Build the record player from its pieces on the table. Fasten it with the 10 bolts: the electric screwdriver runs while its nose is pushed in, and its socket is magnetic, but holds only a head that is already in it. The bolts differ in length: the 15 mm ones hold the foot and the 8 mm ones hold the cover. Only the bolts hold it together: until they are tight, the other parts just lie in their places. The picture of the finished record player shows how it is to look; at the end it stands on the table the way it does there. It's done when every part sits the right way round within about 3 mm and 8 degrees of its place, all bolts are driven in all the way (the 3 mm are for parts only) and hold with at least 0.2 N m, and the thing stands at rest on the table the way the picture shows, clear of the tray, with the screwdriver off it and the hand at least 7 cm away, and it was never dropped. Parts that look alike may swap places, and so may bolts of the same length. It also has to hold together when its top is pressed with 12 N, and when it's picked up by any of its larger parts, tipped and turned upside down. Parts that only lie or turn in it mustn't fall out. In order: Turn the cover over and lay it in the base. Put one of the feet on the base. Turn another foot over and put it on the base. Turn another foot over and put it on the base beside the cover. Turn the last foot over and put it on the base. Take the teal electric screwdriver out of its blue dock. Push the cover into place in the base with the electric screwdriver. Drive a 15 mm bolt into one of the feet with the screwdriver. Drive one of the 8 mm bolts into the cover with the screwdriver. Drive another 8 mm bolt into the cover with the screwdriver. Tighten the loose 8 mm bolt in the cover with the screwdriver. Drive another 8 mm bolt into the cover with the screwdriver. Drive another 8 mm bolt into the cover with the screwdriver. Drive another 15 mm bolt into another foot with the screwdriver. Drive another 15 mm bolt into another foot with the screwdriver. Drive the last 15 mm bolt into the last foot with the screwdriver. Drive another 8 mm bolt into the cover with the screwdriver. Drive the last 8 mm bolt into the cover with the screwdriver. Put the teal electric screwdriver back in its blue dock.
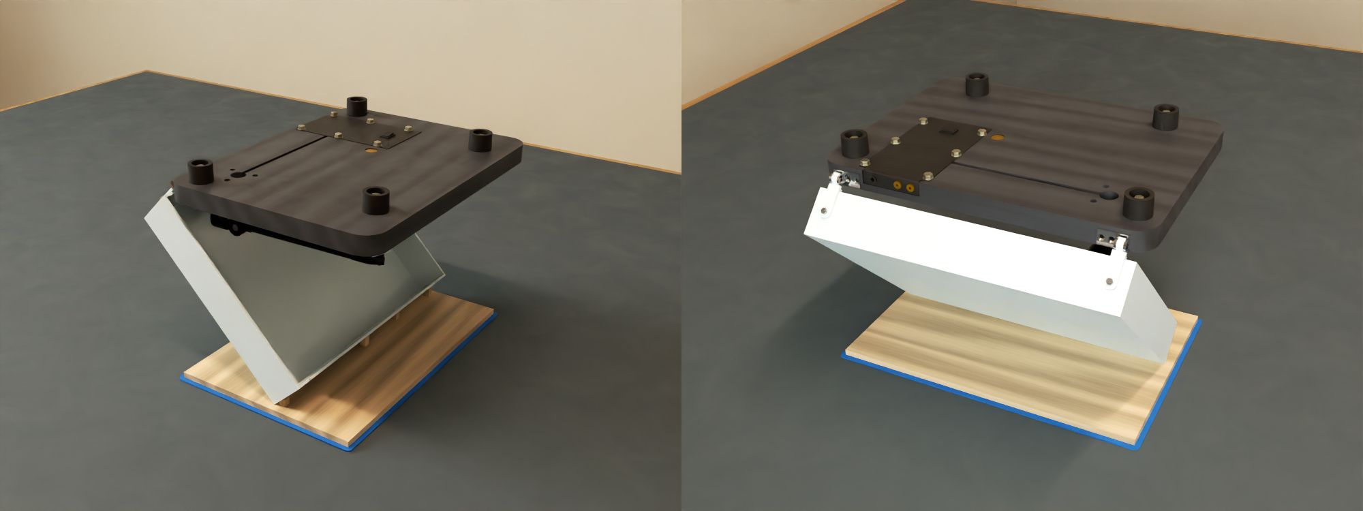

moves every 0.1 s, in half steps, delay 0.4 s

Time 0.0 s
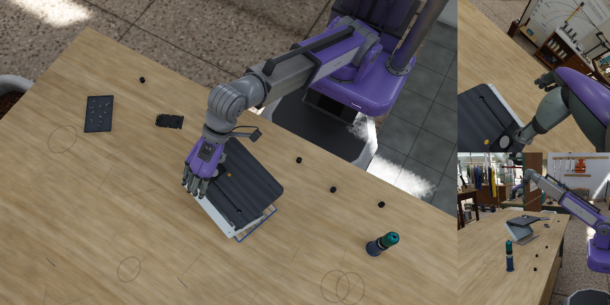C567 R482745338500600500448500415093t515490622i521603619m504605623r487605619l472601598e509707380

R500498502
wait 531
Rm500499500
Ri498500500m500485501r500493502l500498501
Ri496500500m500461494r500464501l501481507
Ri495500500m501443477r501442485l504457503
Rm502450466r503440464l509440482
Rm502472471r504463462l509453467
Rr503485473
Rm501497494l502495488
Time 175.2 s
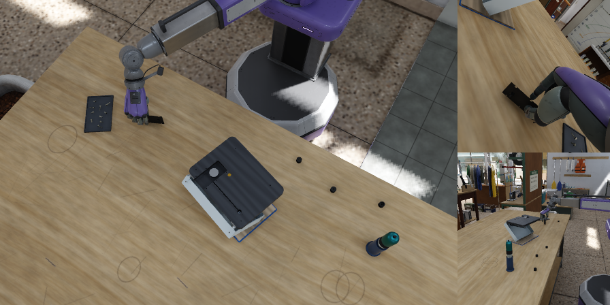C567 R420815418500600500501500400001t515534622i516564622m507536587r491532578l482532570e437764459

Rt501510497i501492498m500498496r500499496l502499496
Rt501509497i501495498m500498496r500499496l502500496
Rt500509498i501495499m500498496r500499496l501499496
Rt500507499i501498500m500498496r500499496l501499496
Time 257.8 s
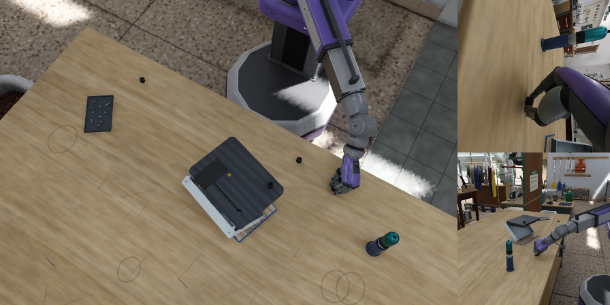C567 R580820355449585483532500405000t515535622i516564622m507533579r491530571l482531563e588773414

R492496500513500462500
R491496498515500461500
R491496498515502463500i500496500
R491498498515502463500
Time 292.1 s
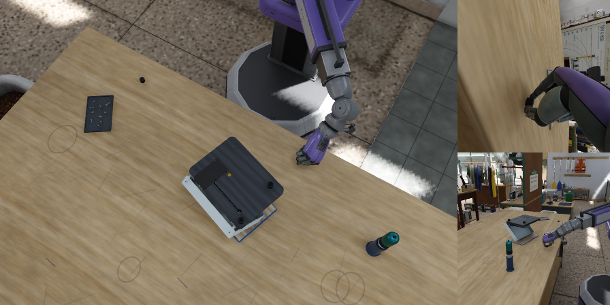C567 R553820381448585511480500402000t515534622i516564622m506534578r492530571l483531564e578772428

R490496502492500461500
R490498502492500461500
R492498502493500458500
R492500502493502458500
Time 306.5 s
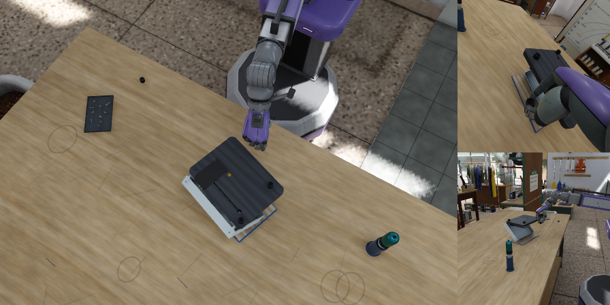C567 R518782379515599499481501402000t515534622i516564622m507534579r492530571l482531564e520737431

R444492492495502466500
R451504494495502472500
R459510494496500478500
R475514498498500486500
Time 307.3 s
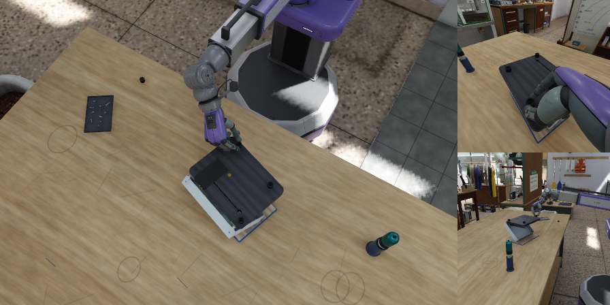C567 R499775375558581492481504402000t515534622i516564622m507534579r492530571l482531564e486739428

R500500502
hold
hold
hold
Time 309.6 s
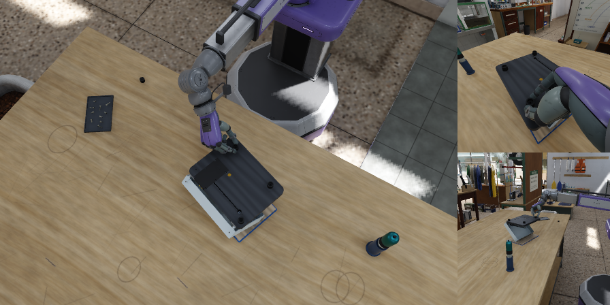C567 R497779374561579491480504402000t515534622i516564622m507534579r492530571l482531564e483742428

hold
Rt500502500i500497500
Rt500501500i500499500r500500499
Rt500499500i500501500r500500499
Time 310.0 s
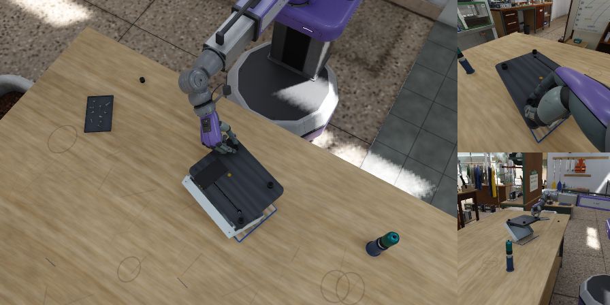C567 R497780375561579491480504402000t515534622i516564622m507534579r492530571l482531564e483743428

Rr499500500
Rt500499500i500501500r499500500
Rt500499500i500502500r501500500
Rt500496500i500504500r501500500
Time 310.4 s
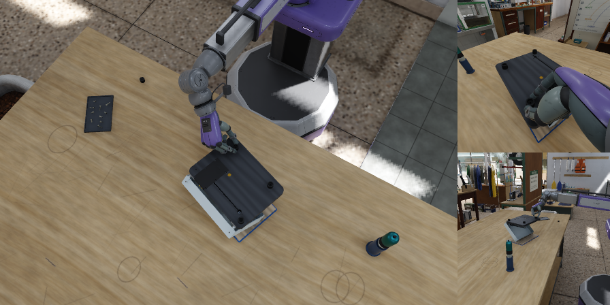C567 R497780375561579491480504402000t515534622i515564622m507534579r492530571l482531564e483743428

Rm500500501l500500501
Rt500493500i500504500m500501503r499501503l500501502
Rl500501505
Rm500501503r499501503l500501505
Rm500501503r500501503
Rm500501503
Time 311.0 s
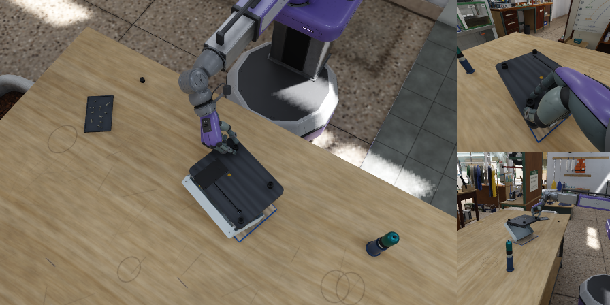C567 R497780375561579491480504402006t515530622i516568623m507534579r492530571l482531564e483743428

Rm500501503r500500502l500501502
hold
Rm500500502
hold
hold
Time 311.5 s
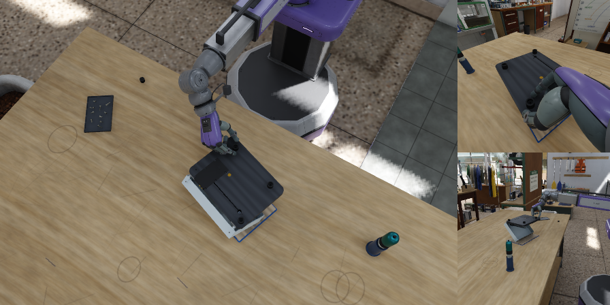C567 R497780375561579491480504402014t515525622i515570623m507536585r492532577l482532569e483743428

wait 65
R500494502
R499488502
R492482508500500502500
R483480515501502506500
R472480526503506512500
R458484538504508517500
R443492552508510523500
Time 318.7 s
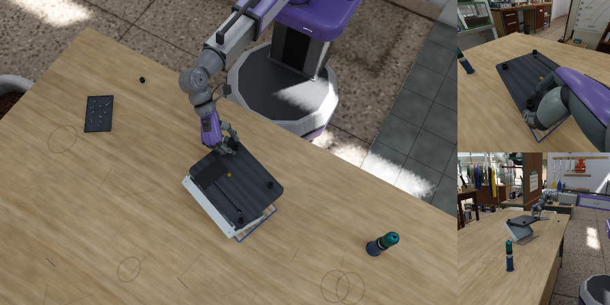C567 R497779375561579491480504402014t515525622i515570623m507536587r491531578l482533570e483743428

R432502559511512528500
R430512564514514531500
R430520565515514533500
R436526566517514533500
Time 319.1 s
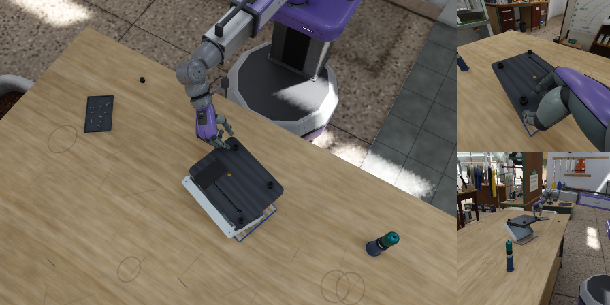C567 R491776379555583491477505403014t515525622i515570623m507536587r491531578l482533570e482738432

R440532565519514532500
R444536564519514534500
R444536564519514534500
R447536565521514534500
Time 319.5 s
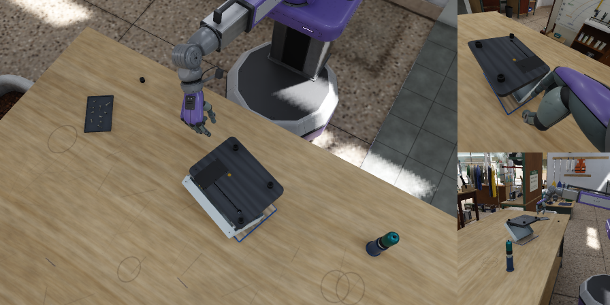C567 R477778392537593494467507406014t515525622i515570623m507536587r491531578l482533570e480735442

R449536565521512534500
R446538563522512536500
R444540564520512536500
R443540566519512534500
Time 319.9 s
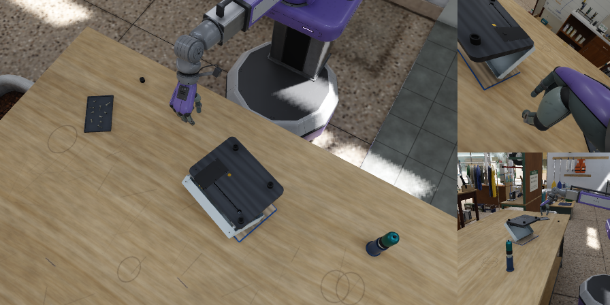C567 R465785405515599504456510411014t515525622i515570623m507536587r491531578l482533570e482737449

R441536569519512534500
R437536570521514534500
R434536573521514534500
R432534573521514532500
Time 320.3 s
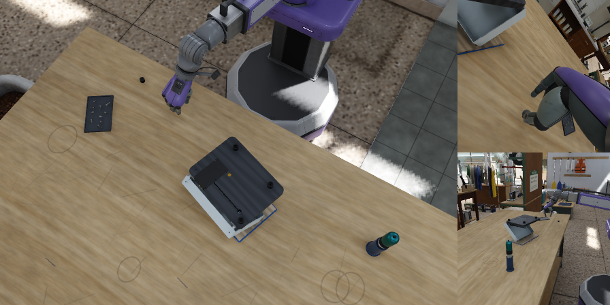C567 R453793418493598517446511417014t515525622i515570623m507536587r491531578l482533570e485743454

R430534574521514532500
R430534574520514530500
R433536575522514529500
R435538575522512529500
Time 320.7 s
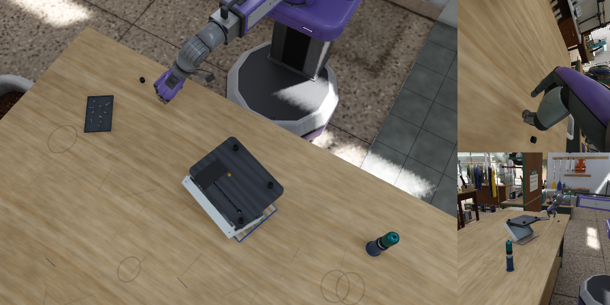C567 R440800432474592531436508423014t515525622i515570623m507536587r491531578l482533570e485751459

R436538572522512529500
R446540561519510524500
R457540548515508519500
R469534533512504514500
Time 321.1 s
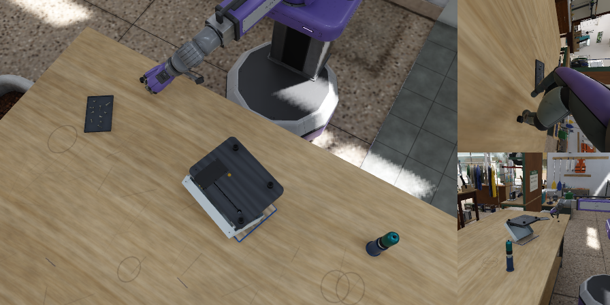C567 R426806448461580546428505431014t515525622i515570623m507536587r491531578l482533570e481761464

R482528519509502510500
R492520508
R497512503
R500506500
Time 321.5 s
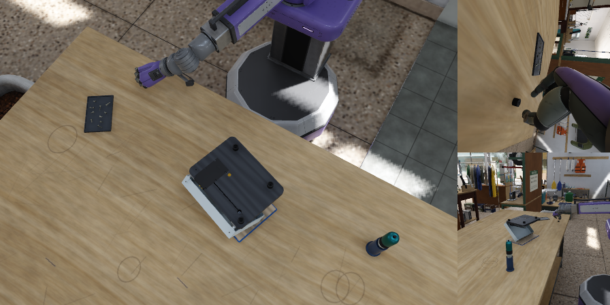C567 R414814460453566558423501436014t515525622i515570623m507536587r491531578l482533570e477773467

R500502500
hold
hold
hold
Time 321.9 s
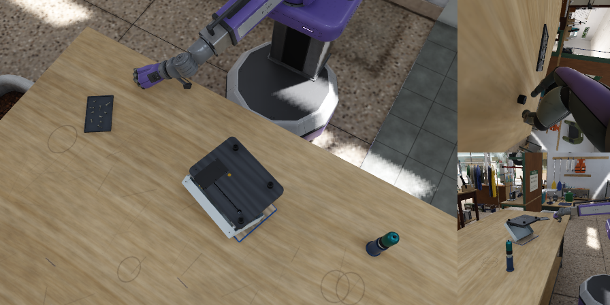C567 R412818463450562561422500437014t515525622i515570623m507536587r491531578l482533570e475779468

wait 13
R500504500
R502508500500502500500
R502514500
R502516500
R500514500
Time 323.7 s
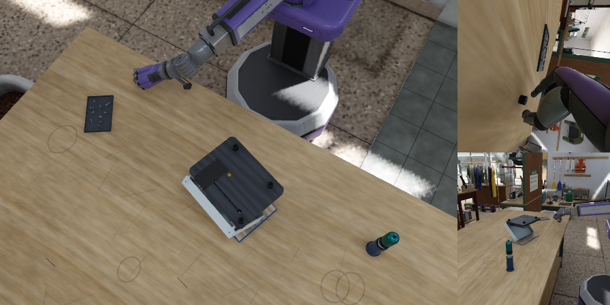C567 R412818463450562561422500437014t515525622i515570623m507536587r491531578l482533570e475779467

R500508500
R500504502
hold
hold
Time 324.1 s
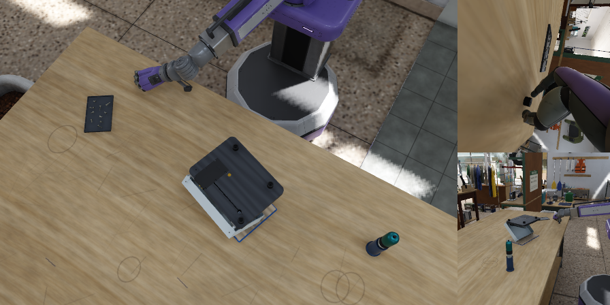C567 R412821463451562562422500438014t515525622i515570623m507536587r491531578l482533570e475781467

Rt500502500i499501500
Rt500506500i499498500
Rt500509500i500494500
Rt500505499i501491499
Rt500505500i501491499
Rt500504500i500498500
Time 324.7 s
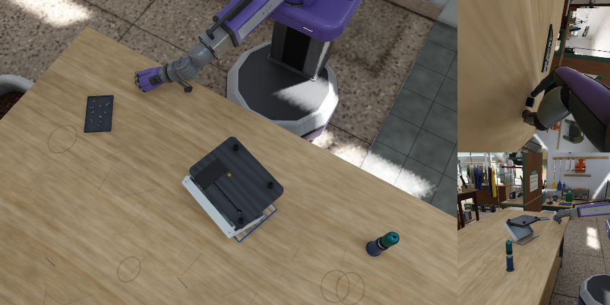C567 R412822463451562562422500438013t515525622i515571623m507536587r491531578l482533570e475782467

Rt501501499i500503500
Rt501504498i500501500m500499497r500499497l501499498
Rt500502499i500498500m500498496r500499496l501499497
Rt500505499i500495499m500498496r500499496l501499496
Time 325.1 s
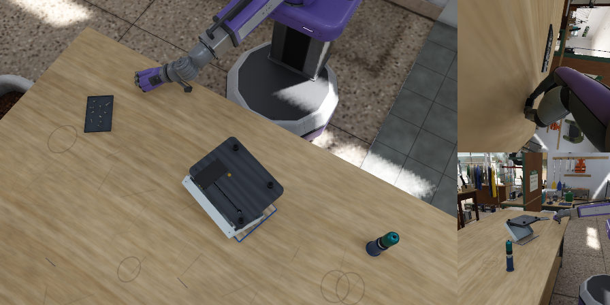C567 R412822463451562562422500438003t515532622i516563622m507536587r491531578l482533570e475782467

Rm500499496r500499496l501500497
Rr500499496l501500497
Rm500500497r500499496
Rr500500497
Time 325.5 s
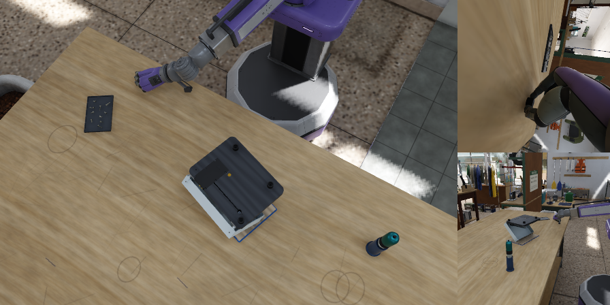C567 R412822463451562562422500438001t515534621i515565623m507535584r492531576l482532568e475782467

Rm500500498
R500496500
R500494500
R499490502495500497500
R499488502487500491500
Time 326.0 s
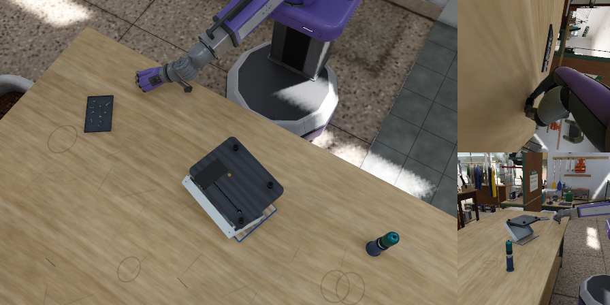C567 R412822463451562562422500438000t515534622i515564622m507534579r492530571l483531563e475782467

R497488505481500484500t501505499
R497490505476500479500
R496492507471500476500
R495492505467500475500
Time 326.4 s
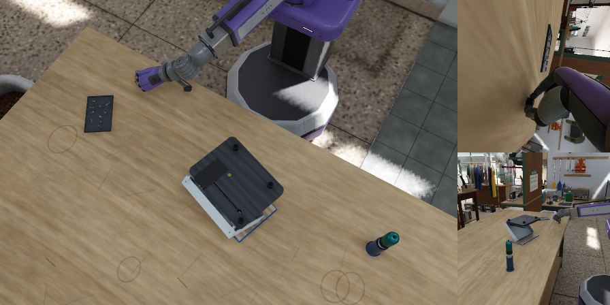C567 R412821463452564560422500438000t515534622i515564622m507534579r492530571l483531563e475781467

R496494507467500475500
R495494505469500475500
R496496507469500475500
R496496507469500475500
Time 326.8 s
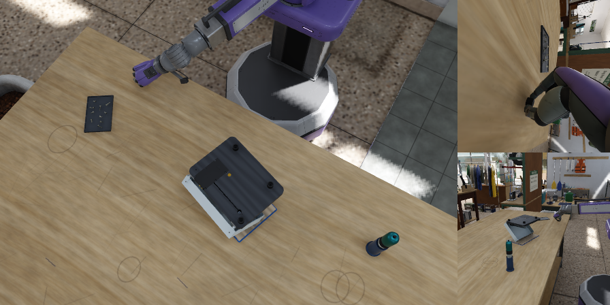C567 R411820463462579548422501438000t515535622i515564622m507534579r492530571l483531563e471775472

R496496507469500475500
R495496505469500475500
R496498507468500473500
R494498508468500473500
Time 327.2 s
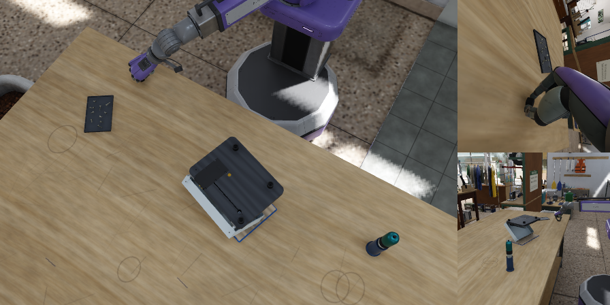C567 R411820464477593529422500438000t515535622i515564622m507534579r492530571l483531563e465769480

R493498506468500473500
R493498506470502473500
R496500507470502473500
R496502507470502473500t500504498
